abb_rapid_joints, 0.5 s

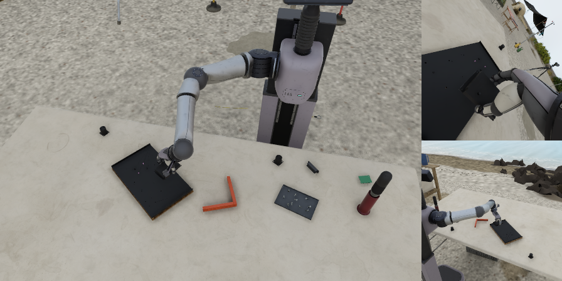R joints 102 55 61 70 76 100 -47, 492 -439 101, -1 1 -100, -51 -86 0, 54, tips 12 6 105, 20 73 106, 5 73 105, -9 36 47. Torso joints 714. Base. Camera 1186 -95 1125, -64 -15 -76, -22 98 -1
MoveAbsJ [102.1,55.5,60.7,70.1,76.2,99.8,-47.4], vmax, fine, tool0;
g_MoveTo 54.5;
Set_thumb [12.0,5.8,104.6];
Set_index [19.9,72.8,105.7];
Set_middle [5.4,72.9,105.3];
Set_ring [-8.6,35.9,46.8];
Set_torso [714.0];
Set_base [0.0,0.0,0.0];

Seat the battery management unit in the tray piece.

MoveAbsJ [98.2,52.5,60.6,60.6,78.7,98.6,-46.3], vmax, fine, tool0;
g_MoveTo 40.0;
Set_thumb [12.7,22.9,102.8];
Set_index [19.0,63.9,105.5];
Set_middle [4.6,63.2,104.2];
Set_ring [-8.6,35.7,46.9];
Set_base [-0.1,0.2,0.0];
